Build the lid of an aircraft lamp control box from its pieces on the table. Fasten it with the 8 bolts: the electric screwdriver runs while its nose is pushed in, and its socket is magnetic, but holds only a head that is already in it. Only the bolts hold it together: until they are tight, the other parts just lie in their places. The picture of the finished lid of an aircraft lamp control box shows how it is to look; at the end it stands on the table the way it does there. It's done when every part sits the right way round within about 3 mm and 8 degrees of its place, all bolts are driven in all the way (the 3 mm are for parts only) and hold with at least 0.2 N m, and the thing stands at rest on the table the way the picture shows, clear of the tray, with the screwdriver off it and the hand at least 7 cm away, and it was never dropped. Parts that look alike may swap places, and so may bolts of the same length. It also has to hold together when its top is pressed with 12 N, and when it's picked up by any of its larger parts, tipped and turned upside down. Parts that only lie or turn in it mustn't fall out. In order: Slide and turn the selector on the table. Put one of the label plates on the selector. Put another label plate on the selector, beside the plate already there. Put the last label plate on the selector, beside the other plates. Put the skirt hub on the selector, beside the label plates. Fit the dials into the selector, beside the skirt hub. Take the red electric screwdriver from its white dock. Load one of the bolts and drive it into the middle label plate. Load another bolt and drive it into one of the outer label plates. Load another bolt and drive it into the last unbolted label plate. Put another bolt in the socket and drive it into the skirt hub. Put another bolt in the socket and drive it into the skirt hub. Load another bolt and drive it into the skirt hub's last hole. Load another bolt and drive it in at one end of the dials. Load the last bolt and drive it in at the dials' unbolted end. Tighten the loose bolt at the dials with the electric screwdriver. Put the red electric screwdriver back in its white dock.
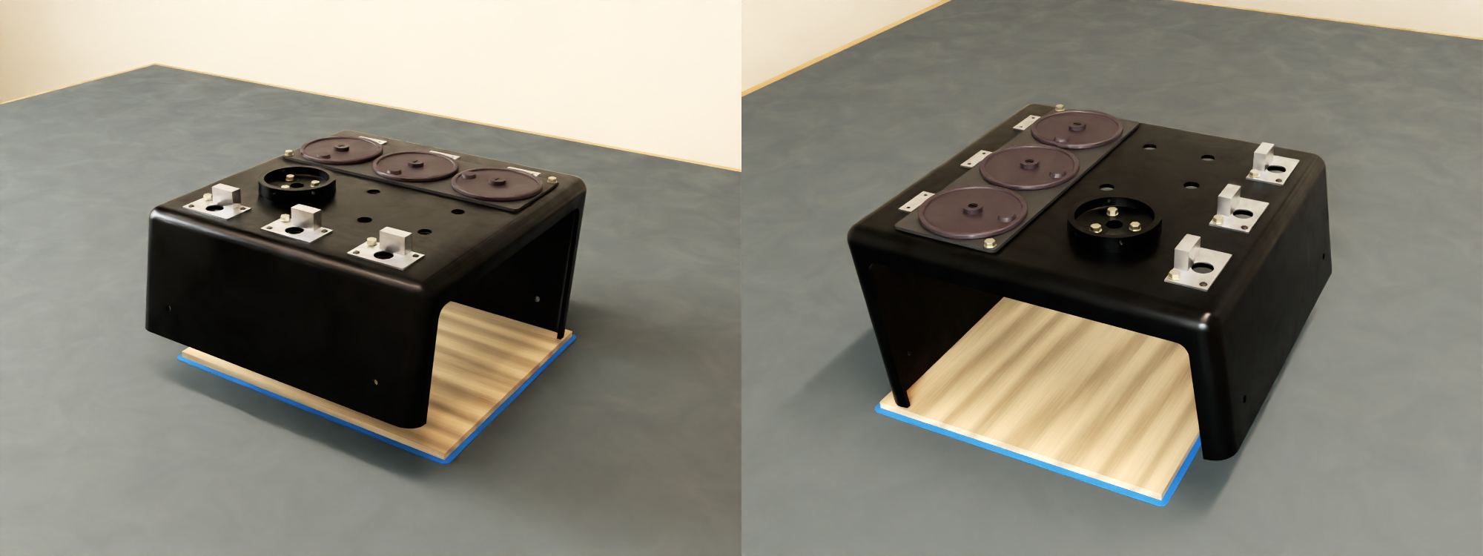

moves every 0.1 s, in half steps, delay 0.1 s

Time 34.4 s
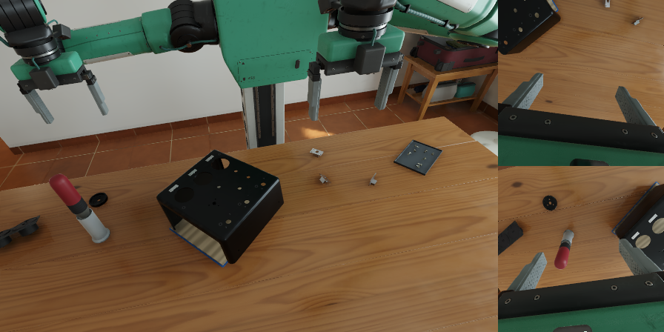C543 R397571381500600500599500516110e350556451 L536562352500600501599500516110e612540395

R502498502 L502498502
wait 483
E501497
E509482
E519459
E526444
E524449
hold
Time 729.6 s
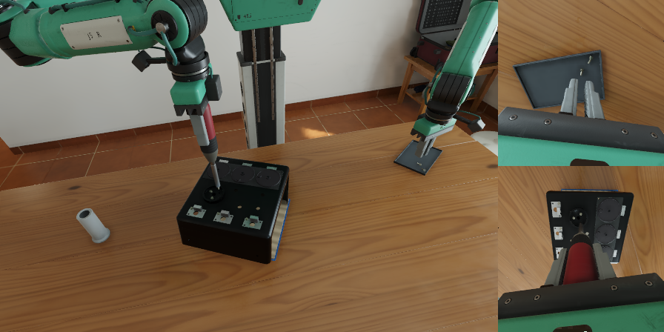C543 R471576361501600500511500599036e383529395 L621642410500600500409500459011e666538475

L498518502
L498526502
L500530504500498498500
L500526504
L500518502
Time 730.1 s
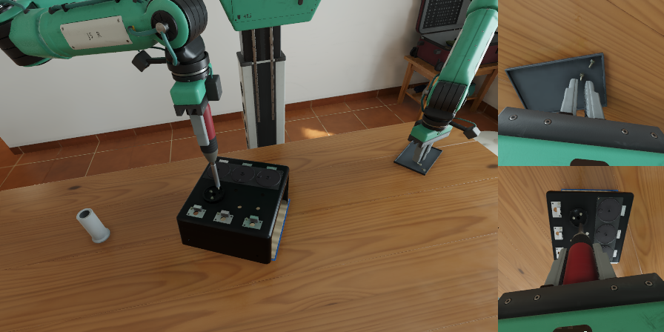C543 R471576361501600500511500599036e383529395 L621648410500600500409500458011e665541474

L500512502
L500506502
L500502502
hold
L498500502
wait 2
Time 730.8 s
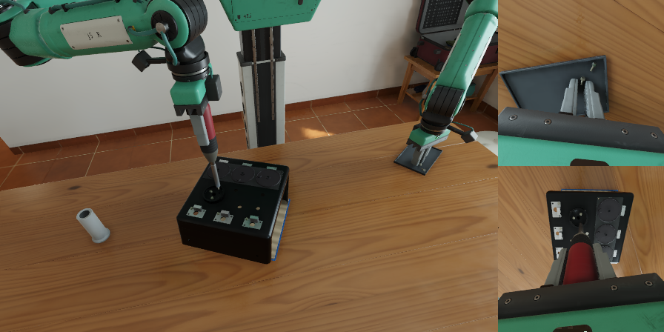C543 R471576361501600500511500599036e383529395 L621651410501600500409500458011e664543473

L500498502500500500489
hold
hold
hold
hold
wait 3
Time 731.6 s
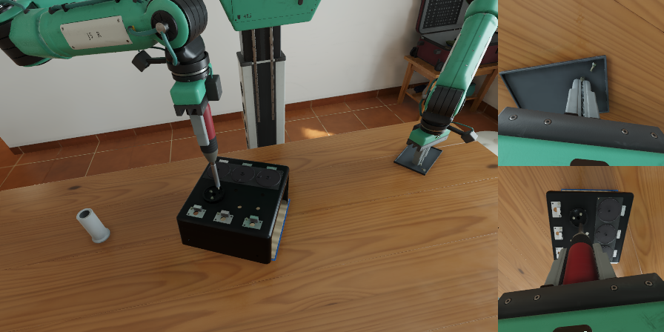C543 R471576361501600500511500599036e383529395 L621651410501600500409500458002e664543473

hold
hold
hold
hold
hold
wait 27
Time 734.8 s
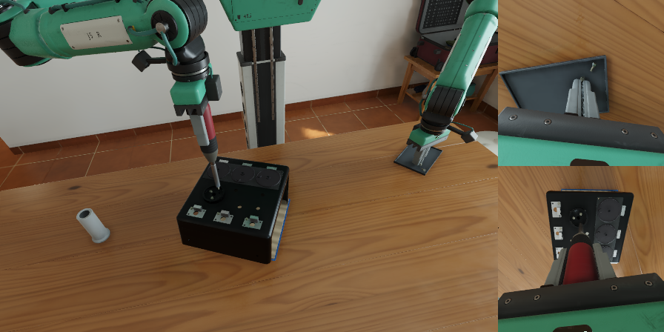C543 R471576361501600500511500599036e383529395 L621651410500600500409500458002e664543473

hold
hold
hold
hold
hold
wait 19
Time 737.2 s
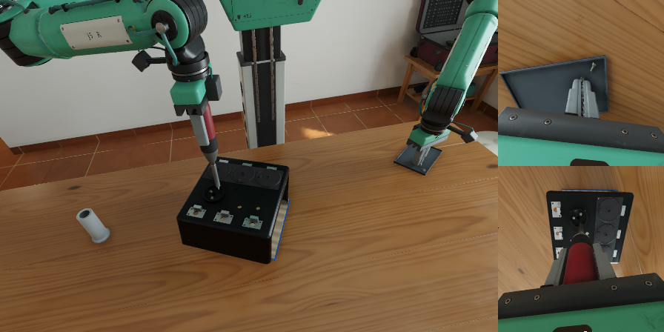C543 R471576361501600500511500599036e383529395 L621651410500600500409500458002e664543473

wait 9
R500498502
R500502502
R500506502
R498508502
R498508502
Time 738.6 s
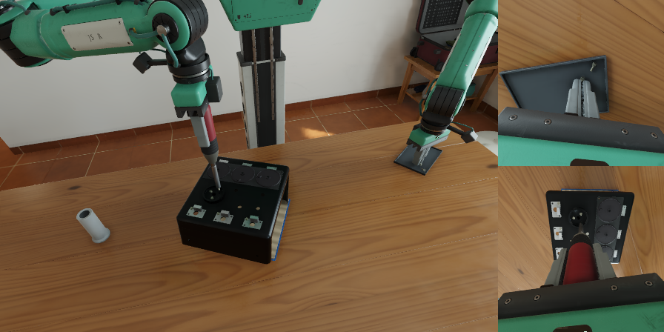C543 R471577361501600500511500599036e384530395 L621651410500600500409500458002e664543473

R498506502
R498504502
R498502502
R500502502
R500504502
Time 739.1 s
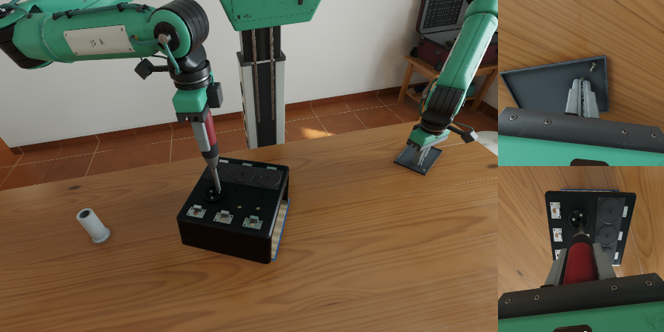C543 R471580361501600500511500599036e383531395 L621651410500600500409500458002e664543473

R500504502
R500502502
hold
R500498504
hold
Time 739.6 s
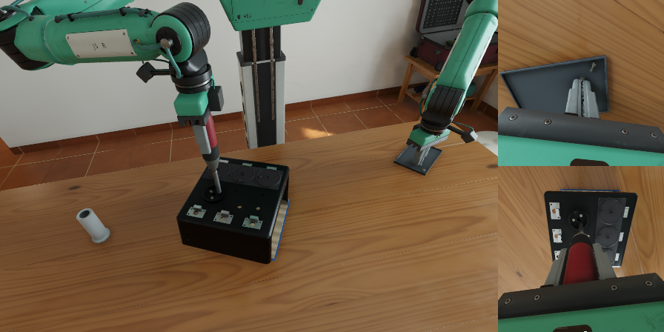C543 R471581361501600500511500599036e384531395 L621651410501600500409500458002e664542473

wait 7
R500500502
R500504504
R500506504
R498506504
hold
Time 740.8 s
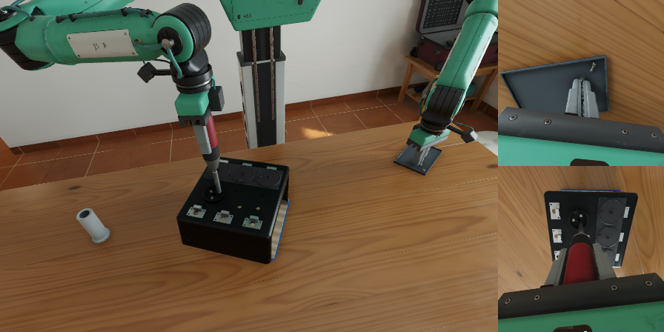C543 R471582361500600499511501599036e384532395 L621651410500600500409500458002e664543473

R498506502
R500508502
hold
hold
hold
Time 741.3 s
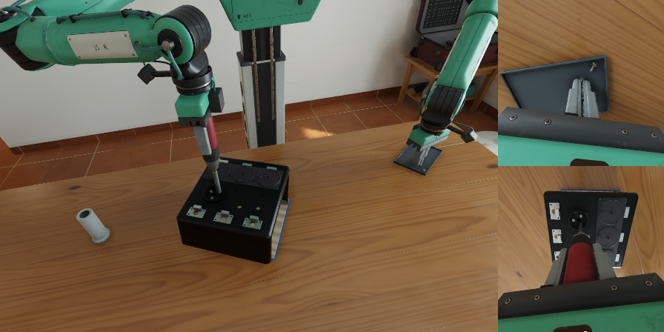C543 R471582361500600499511501599036e384532395 L621651410500600500409500458002e664543473

R498506502
hold
hold
hold
Re504528508
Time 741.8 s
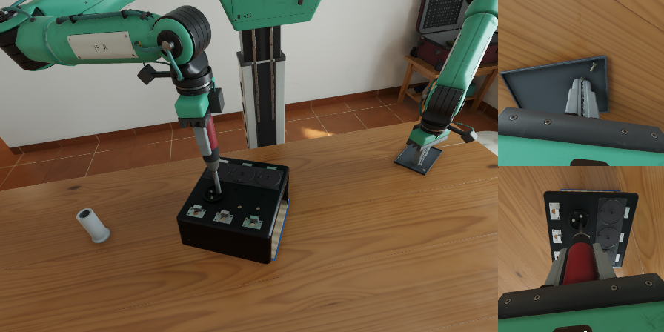C543 R471582361501600499510501599036e384532395 L621651410500600500409500458002e664543473

hold
R500508504
hold
hold
R500506502
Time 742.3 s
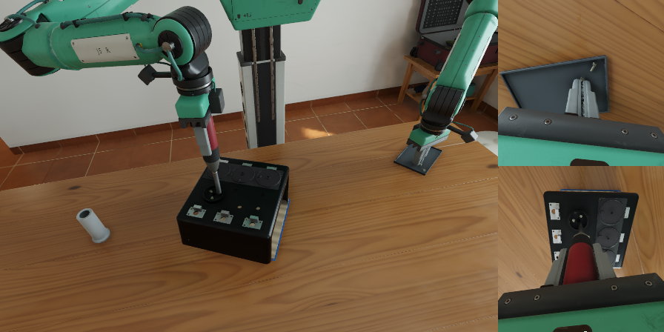C543 R471583361500600499510501599036e384535396 L621651410501600500409500458002e664542473

R498508502
hold
hold
hold
R500508502
